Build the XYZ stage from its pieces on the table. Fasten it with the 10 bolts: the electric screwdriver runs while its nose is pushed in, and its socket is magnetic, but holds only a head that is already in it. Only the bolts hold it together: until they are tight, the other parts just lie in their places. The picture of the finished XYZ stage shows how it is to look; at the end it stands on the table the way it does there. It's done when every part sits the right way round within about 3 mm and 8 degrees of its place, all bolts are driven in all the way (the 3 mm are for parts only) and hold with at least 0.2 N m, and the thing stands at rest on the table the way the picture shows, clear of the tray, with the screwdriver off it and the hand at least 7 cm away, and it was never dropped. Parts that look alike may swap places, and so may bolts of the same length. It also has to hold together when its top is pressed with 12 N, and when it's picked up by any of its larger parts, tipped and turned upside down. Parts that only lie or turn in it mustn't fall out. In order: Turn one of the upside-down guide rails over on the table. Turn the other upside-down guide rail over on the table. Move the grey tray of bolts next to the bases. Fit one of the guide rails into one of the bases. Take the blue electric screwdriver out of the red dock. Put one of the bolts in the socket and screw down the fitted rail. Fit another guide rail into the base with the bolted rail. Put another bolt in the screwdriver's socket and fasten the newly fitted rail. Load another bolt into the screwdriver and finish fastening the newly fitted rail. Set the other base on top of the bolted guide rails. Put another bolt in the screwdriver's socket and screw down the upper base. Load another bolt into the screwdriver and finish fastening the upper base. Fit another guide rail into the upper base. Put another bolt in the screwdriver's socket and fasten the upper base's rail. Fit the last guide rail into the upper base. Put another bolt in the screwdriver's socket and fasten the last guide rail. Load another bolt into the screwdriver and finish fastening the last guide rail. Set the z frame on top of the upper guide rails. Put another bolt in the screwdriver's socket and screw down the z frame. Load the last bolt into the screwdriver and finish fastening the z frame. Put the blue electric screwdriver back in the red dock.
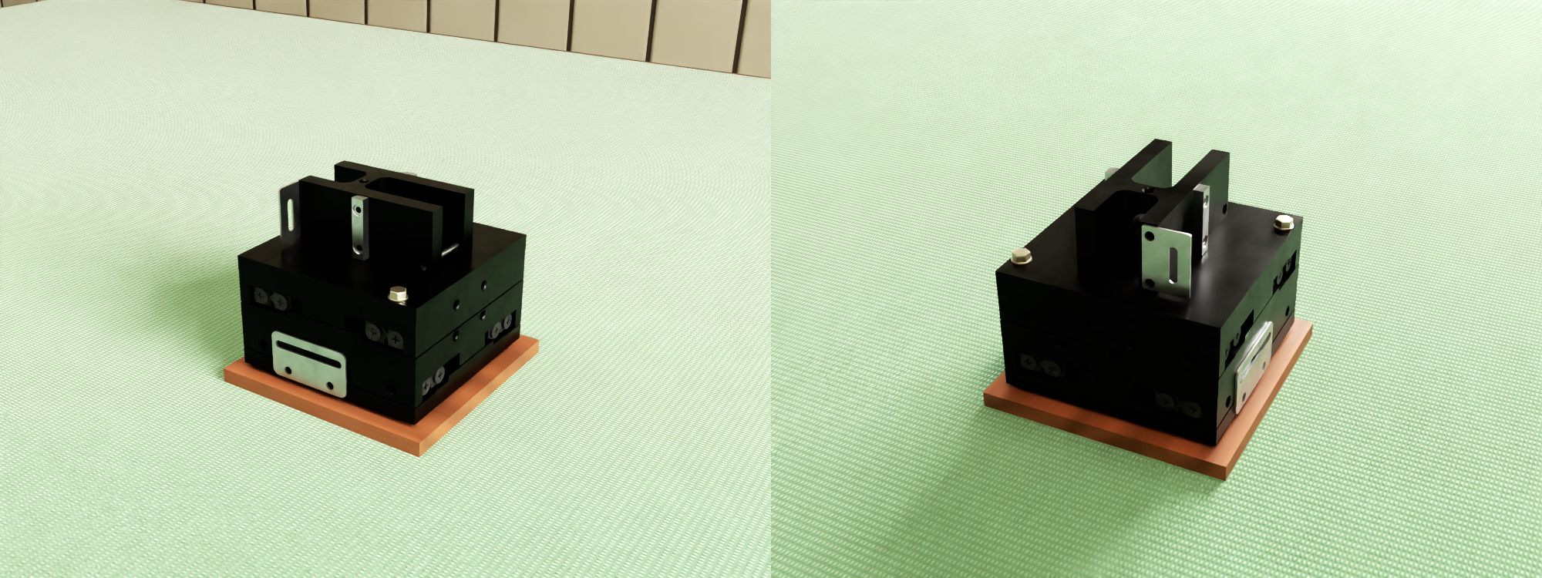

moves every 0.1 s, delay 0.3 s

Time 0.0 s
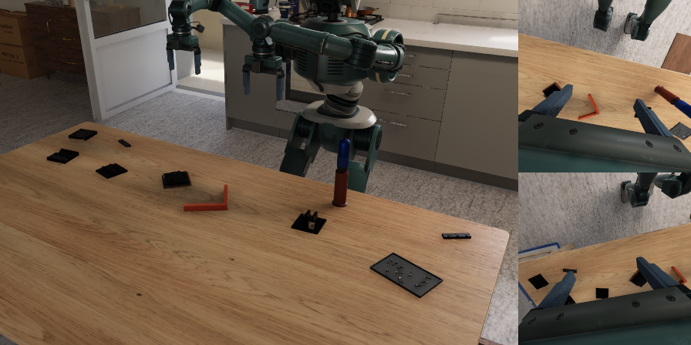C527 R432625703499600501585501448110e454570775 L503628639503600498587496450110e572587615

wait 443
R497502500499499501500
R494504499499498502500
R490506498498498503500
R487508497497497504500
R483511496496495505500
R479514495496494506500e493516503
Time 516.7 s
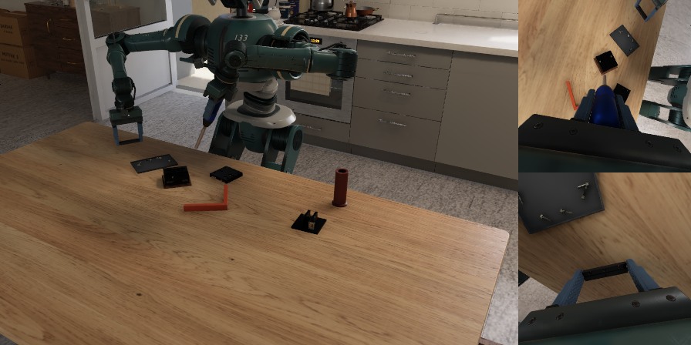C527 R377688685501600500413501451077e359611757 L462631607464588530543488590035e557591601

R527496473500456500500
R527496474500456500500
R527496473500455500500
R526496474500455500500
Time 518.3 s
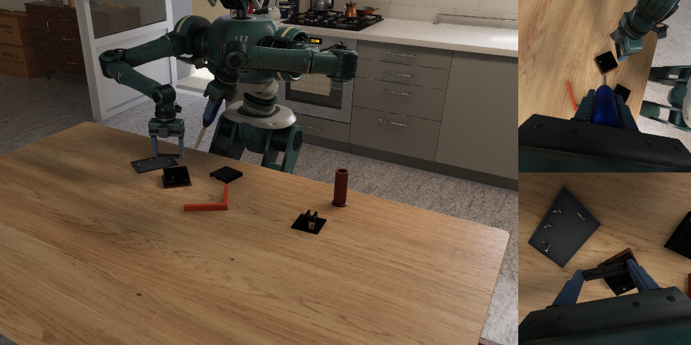C527 R425682640498600501600502499077e369614693 L462631607463588530543488590035e557592601

R501507498
R500504500499500500500
hold
hold
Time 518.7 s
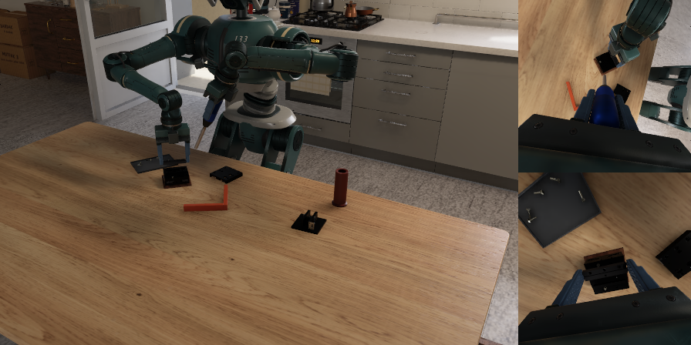C527 R429686636498600501598502522077e375616686 L462631607463588530543488590035e557592601

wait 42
R500500500
R499502500
R499504500
R499504500500500499500
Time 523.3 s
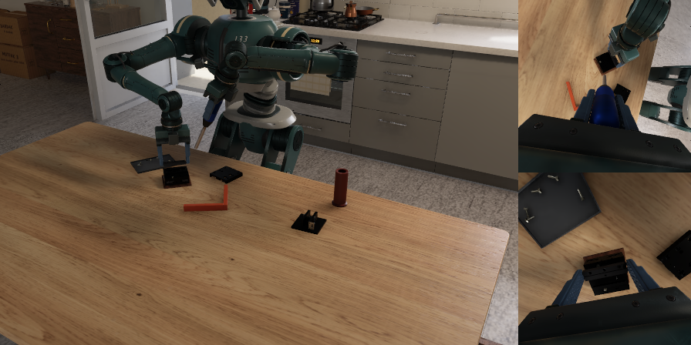C527 R429686636498600500598502522077e375616687 L462631607463588530543488590035e557592601

R500504500
R500504500
R500504499
R501503498
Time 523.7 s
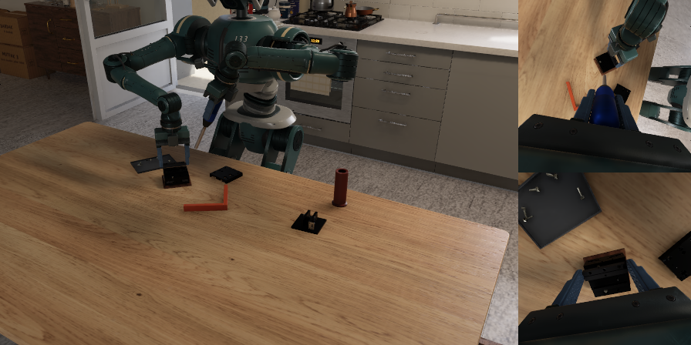C527 R428688636498600500598502522077e374617687 L462631607463588530543488590035e557592601

R501502498
R500502499
R500502499
R500502499
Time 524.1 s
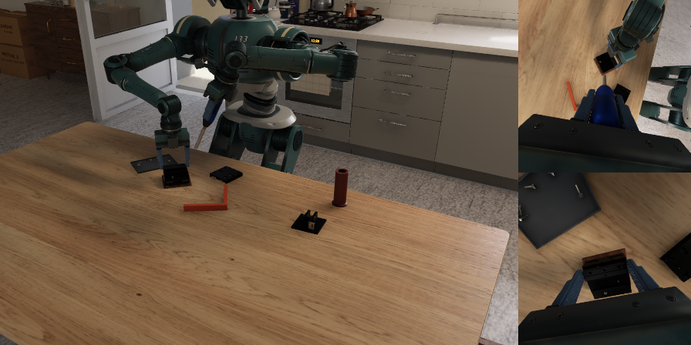C527 R429689636498600501598501522077e375618687 L462631607463588530543488590035e557592601

R500502499
R499502499
hold
hold
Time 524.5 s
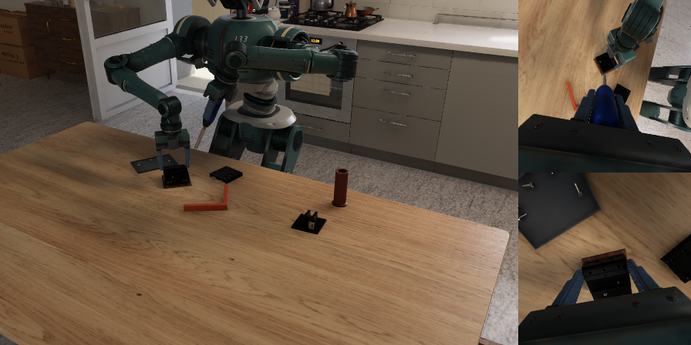C527 R429690636498600501597501522077e375618687 L462631607463588530543488590035e557592601

hold
hold
hold
R499502499499500500514
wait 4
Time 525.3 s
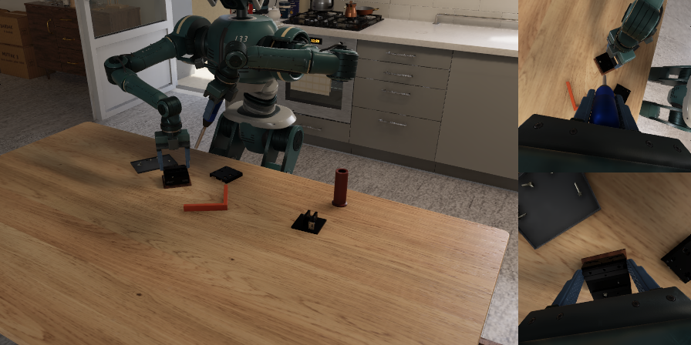C527 R428690635499600500597501522085e375619687 L462631607463588530543488590035e557592601

hold
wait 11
R500498500
R501494500
R501487500
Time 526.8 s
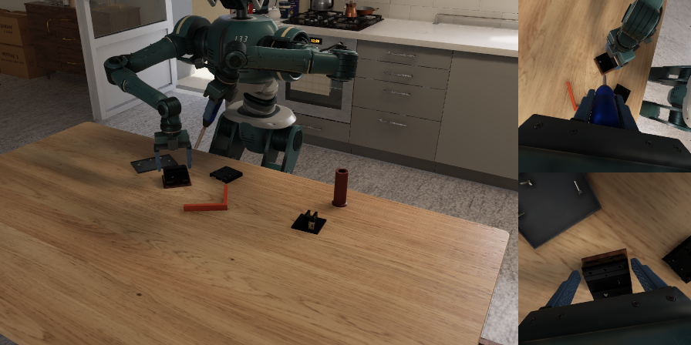C527 R428691635499600500597501522091e375619687 L462631607463588530543488590035e557592601

R500477500500501500500
R499471500500504500500
R498474504501511500500
R496482508501521499500
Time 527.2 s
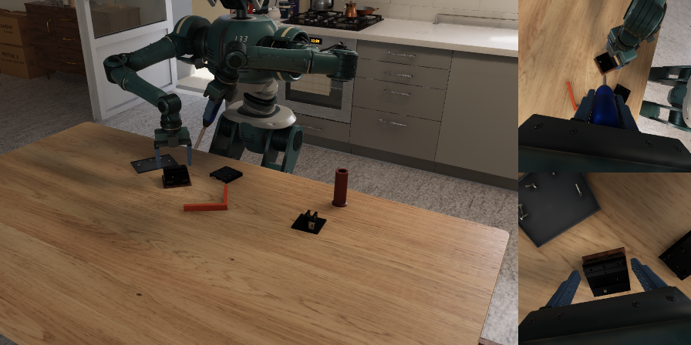C527 R429687635499600500598501522091e375617687 L462631607463588530543488590035e557592601

R495493513501531498500
R494501516502538498460
R494504517502542498460
R495504517502543498460
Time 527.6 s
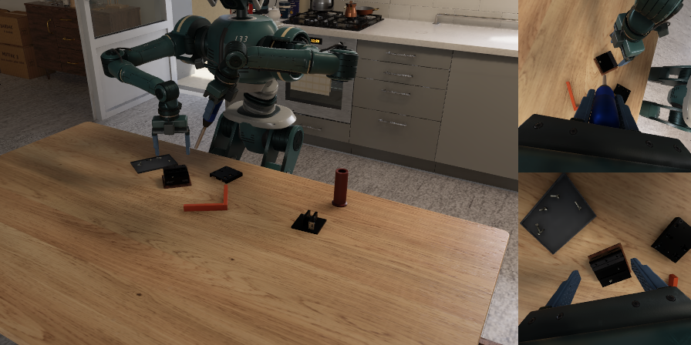C527 R427677638500600501600500493091e371613690 L462631607463588530543488590035e557592601

R495505518503543498460
R494505518503543499460
R494505517504543499460
R494505516504543499460
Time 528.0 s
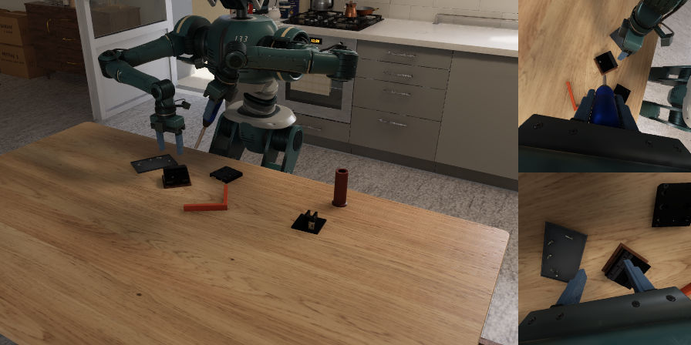C527 R425679643504600502582498442063e368615695 L462631607463588530543488590035e557592601

R495505516504542499467e493503517
R495504517504543499500
R495505518505543499500
R494505518506543499500
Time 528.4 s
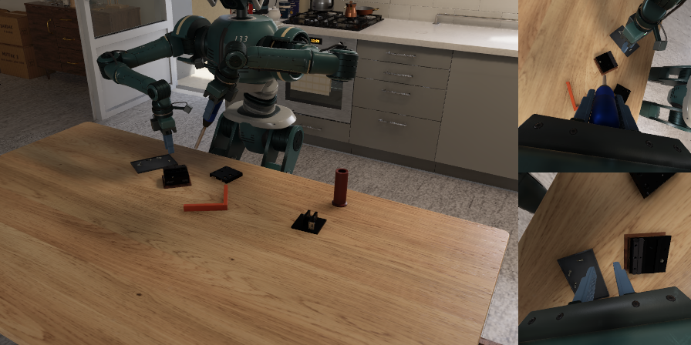C527 R421681651508600505525502403023e364618704 L462631607463588530543488590035e557592601

R494504517506543500500
R494504517506542500500
R495504518506542500500
R494505518507541500500
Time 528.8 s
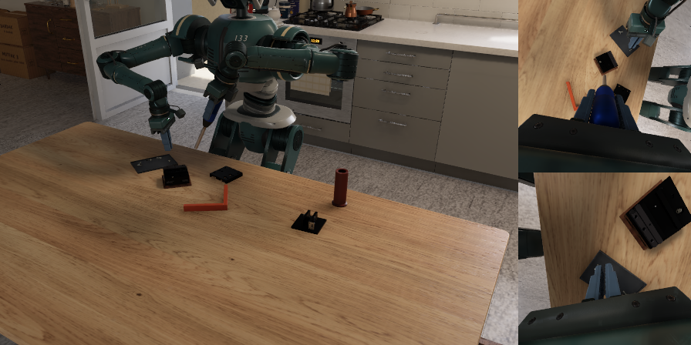C527 R418683658512599506463510408006e361621712 L462631607463588530543488590035e557591601

R495507516506538500500
R496511513505531500500
R497518509504520500500e500505509
R498522504502510500500
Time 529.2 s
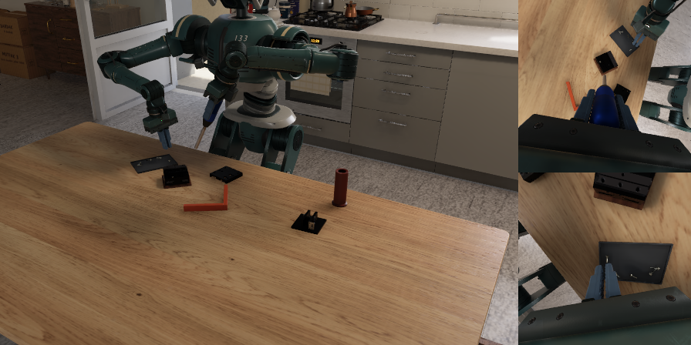C527 R415685665516599507422517440006e360622719 L462631607463588530543488590035e557591601

R499518501
R501512500
hold
R500501500500500500500
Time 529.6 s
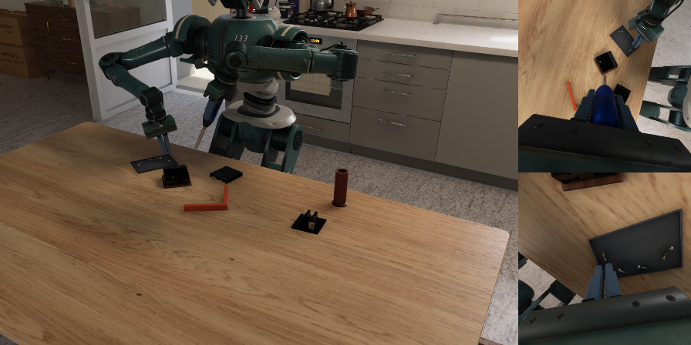C527 R414693669518598507409519463006e360625724 L462631607463588530543488590035e557591601

hold
hold
hold
hold
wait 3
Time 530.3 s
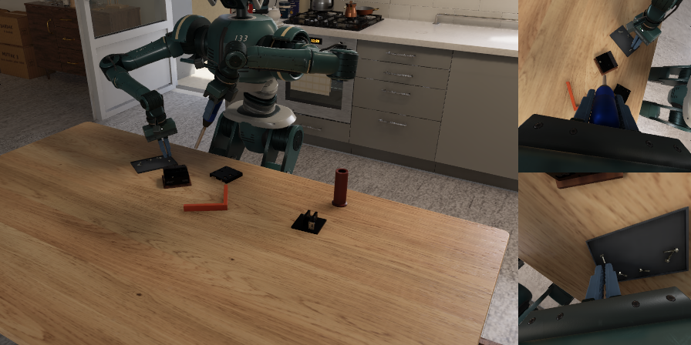C527 R414695669517598507409519463006e360626724 L462631607463588530543488590035e557591601

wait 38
R501501498500499500500
R502502496500498500500
R503503496500497500500
R503503496500497500500
R502504497
R500504499500499500500
R499504500
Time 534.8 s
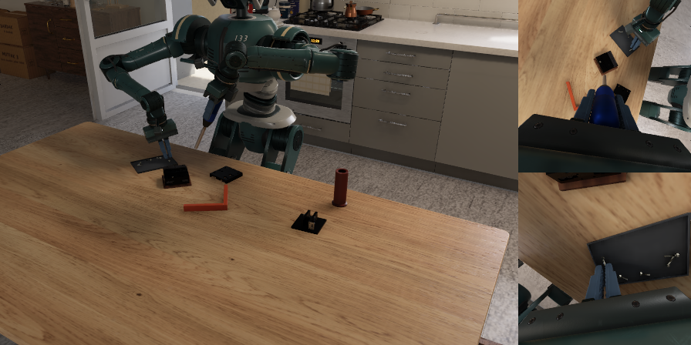C527 R415696667517598507410519460006e361627722 L462631607463588530543488590035e557591601

R500504500
R500503500
R499502500
R499502500
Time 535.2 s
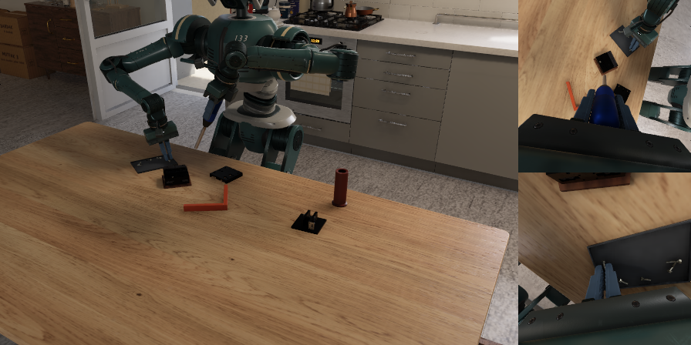C527 R415697667517598507411519459006e361628721 L462631607463588530543488590035e557591601

R500502500
R500500500
hold
hold
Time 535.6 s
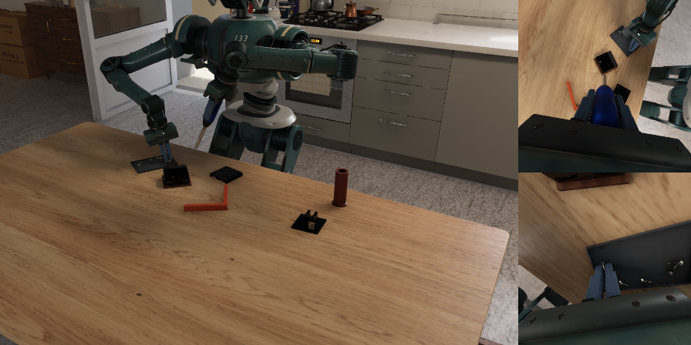C527 R415698667517598508411519459006e361628721 L462631607463588530543488590035e557591601

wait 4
R500500500500500500504
R500500500500500500504
R499501500499500502500
R499501500497500506500
R499502500496500509500
R499502499495500511500
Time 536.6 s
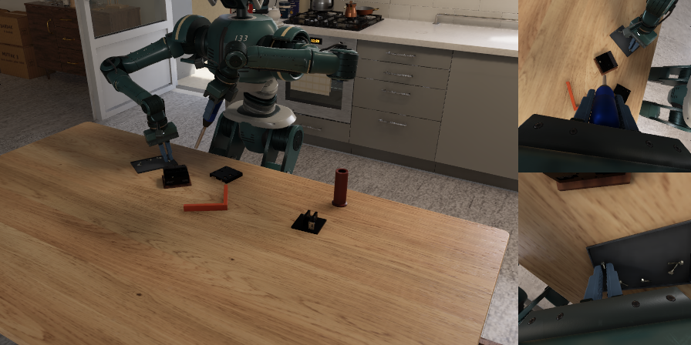C527 R415698667517598508411519459009e361628721 L462631607463588530543488590035e557591601

R499501499496500510503
R500501499498500505503
R500500500499500501495
hold
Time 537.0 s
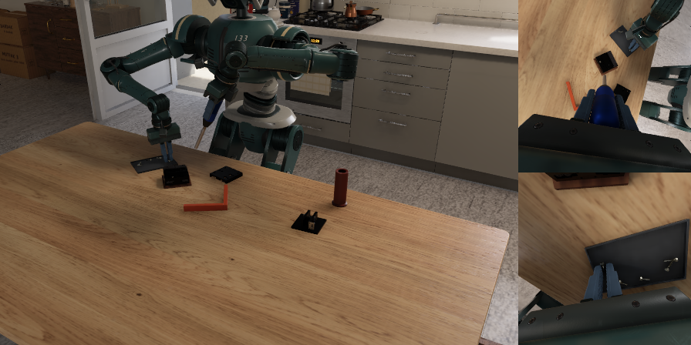C527 R414698667506600502409506458009e362628719 L462631607463588530543488590035e557591601

hold
R501500500500500500495
hold
R500500500
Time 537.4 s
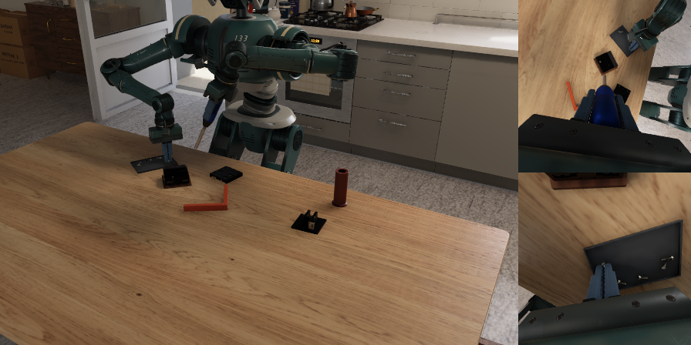C527 R414698666501600500409501458004e362629719 L462631607463588530543488590035e557591601

hold
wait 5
R500496500 L496501503
R500491500500499499500 L489504508
R499485494497495494500 L480508515
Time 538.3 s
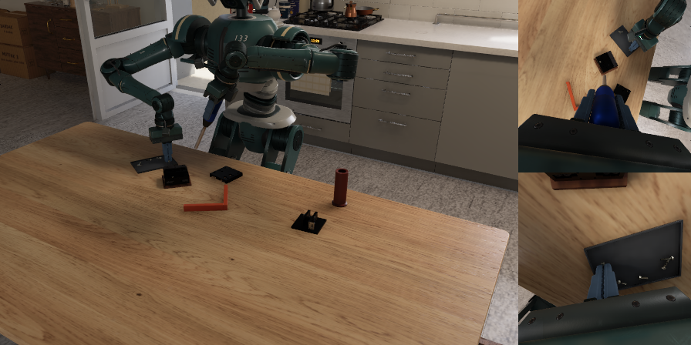C527 R414698666501600500409501459002e362629718 L462631607463588530543488590035e557591601

R498482487494491488500 L472512521
R496485479489486480500 L466513525
R495488472484481474500 L464513526
R494490469479480472500 L464513524e463497494
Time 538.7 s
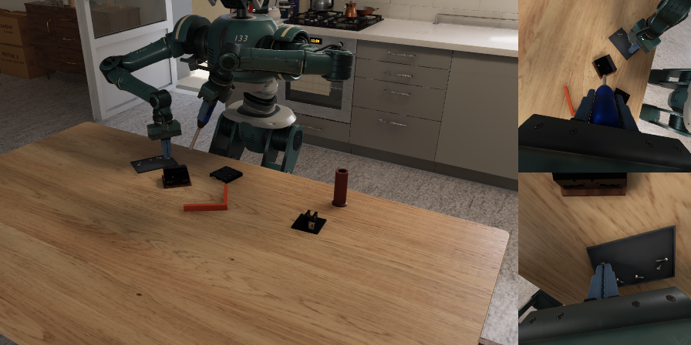C527 R414693664510599496412507452002e361626722 L454635612463588530543488590035e550591599

R494489469477481472500 L465513523
R493489469475483474500 L466512522
R492488468473484475500 L468511523
R493489474477488480500 L474509519
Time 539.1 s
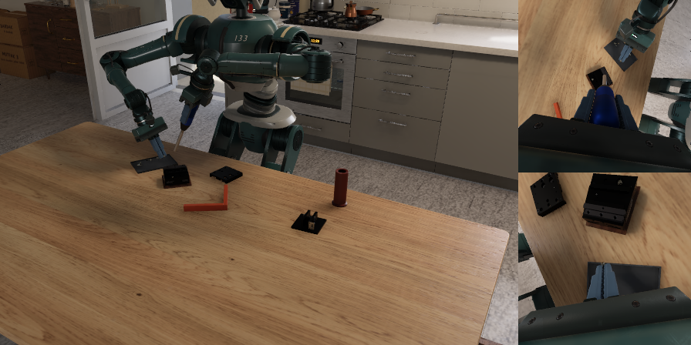C527 R413688651550584480435520427002e359625732 L439641623463588530543488590035e534591596

R495492483483492486500 L482506513
R499495492490496493500 L491502506
R500498497
hold
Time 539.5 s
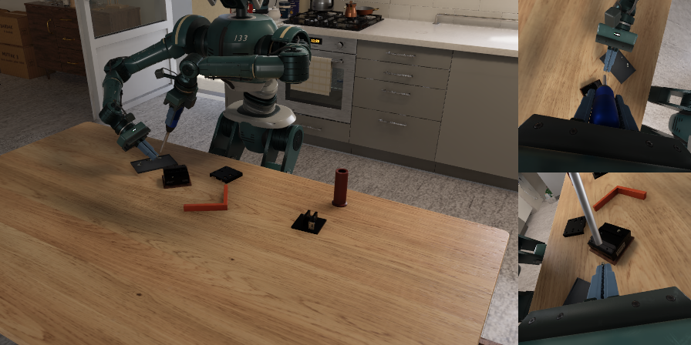C527 R410683640576557468455511412002e362633732 L427645631463588530543488590035e521592596

hold
hold
hold
L500499500
hold
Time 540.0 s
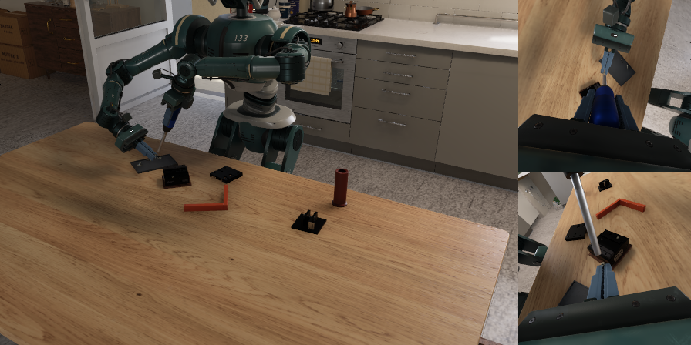C527 R410683639577554467456509411002e363634732 L427646631463588530543488590035e521592596

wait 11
L496502500
L493506500
L493507501
L496504501
L498502501
L499502501499501501500
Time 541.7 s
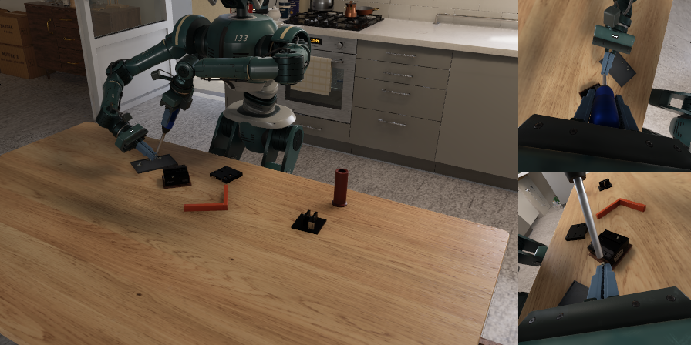C527 R410683639577555467456509411002e363634732 L425647631463588530543488590035e519593596

L499502501495511504500
L499501501491523507500
L500500501488529508500
L500500501487530509500e500501500
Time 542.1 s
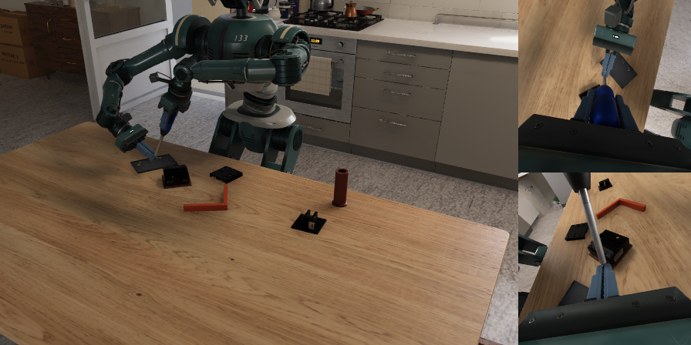C527 R410683639577555467456509411002e363634732 L424649632463588529545489589035e518594596

L501501501487530509500
L501501500487529509500
L500501499487529509500
L499500500487530509500
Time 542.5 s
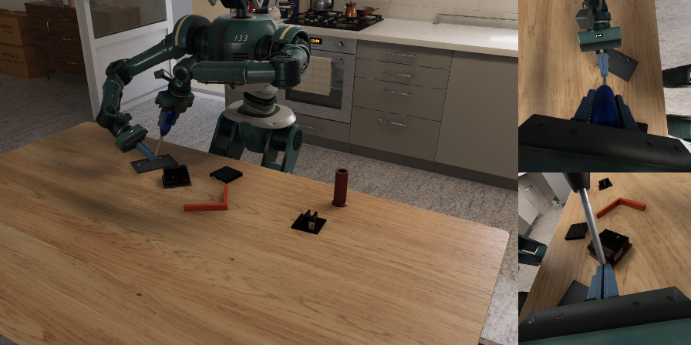C527 R410683639577555467456509411002e363635732 L424649632464589529577511563035e518595596

L499500500487530509500
L499500501487530510500
L500500501487530510500
L500500500487529510500e501501500
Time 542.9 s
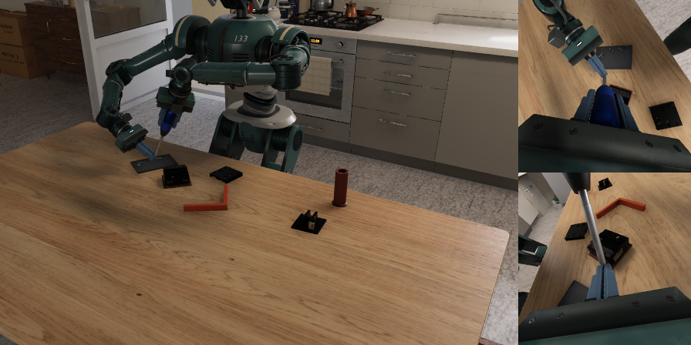C527 R410683639577555467456508411002e363634732 L424649632465590527593530521035e517598596

L500500500487529510500
L500500500487529509500
L500500500491519506500
L499501500
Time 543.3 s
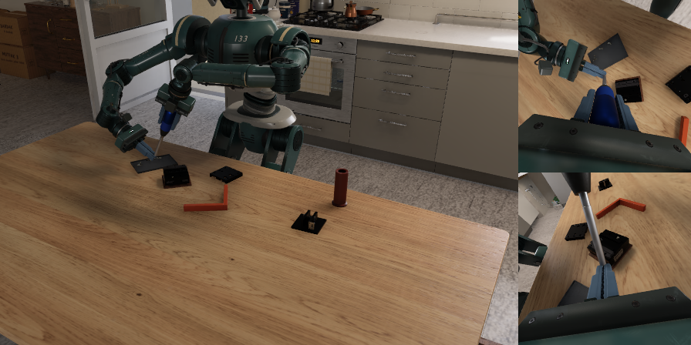C527 R410683639577555467456509411001e362635732 L425650631465590526587542474035e518599596

L499501500500501501500
L499500500
hold
hold
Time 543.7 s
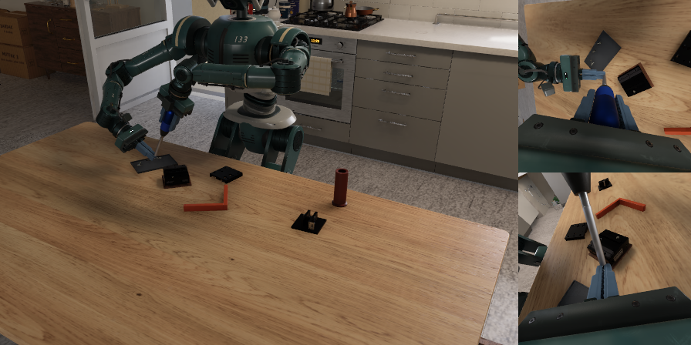C527 R410683639577555467456509411002e362635732 L425650631464590525575543451035e518600596

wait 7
R501499500 L500499500
R501500500500499500514
R501500500500499500507 L500499500
hold
hold
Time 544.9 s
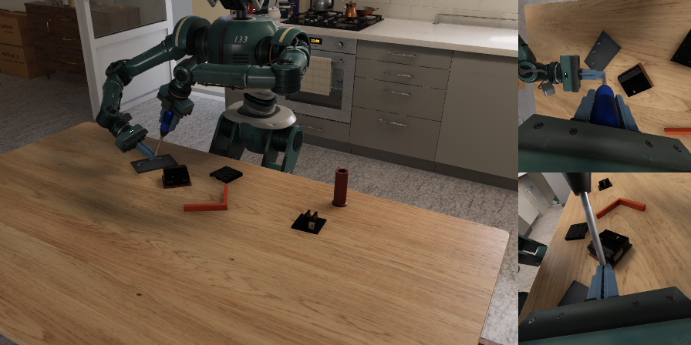C527 R410683639577555467456509411005e362635732 L425650631464590525575544451035e518600596

hold
hold
hold
hold
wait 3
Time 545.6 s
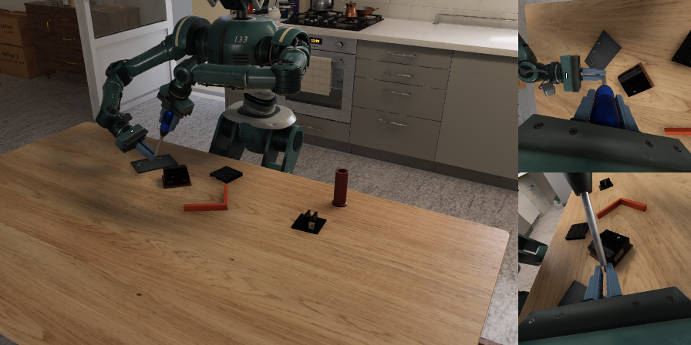C527 R410683639577555468456509410008e363635732 L425650631464590525575544451035e518600596

hold
hold
hold
hold
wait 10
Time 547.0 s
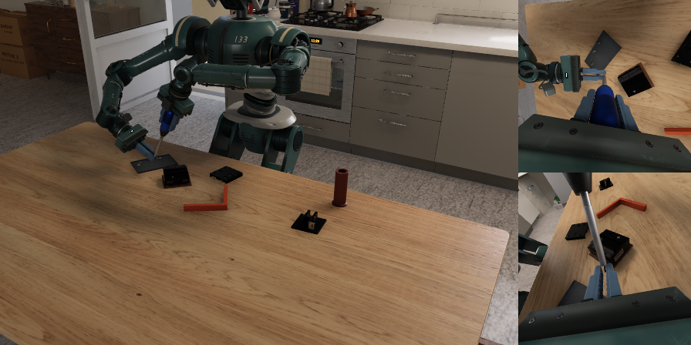C527 R410683639577555468456509410008e363635732 L425650631464590525575544451035e518600596

hold
hold
hold
hold
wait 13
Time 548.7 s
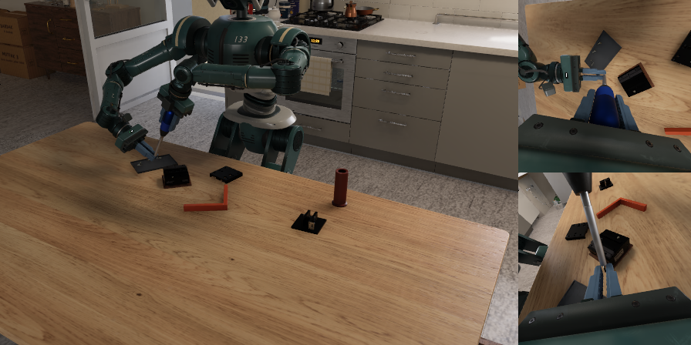C527 R410683639577555468456509410008e363635732 L425650631464590525575544451035e518600596

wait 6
R500499501 L501498500
R498498501 L502495499
R496497502 L503492499499500498500
R495496502 L505491500496500494500
R495496502 L506491502492500489500
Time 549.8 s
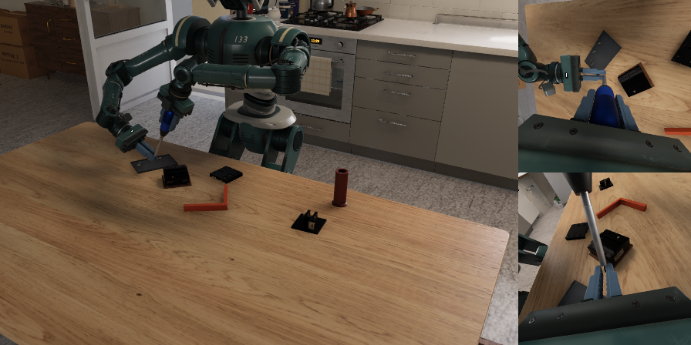C527 R410683639577555468456509410008e362635732 L425650631464590525575544451035e518599596

L506492504487500482500
R502499496 L505495506485500478500
R511499489499499502500 L504499507485500480500
R520500481499499504500 L503502505489500485500
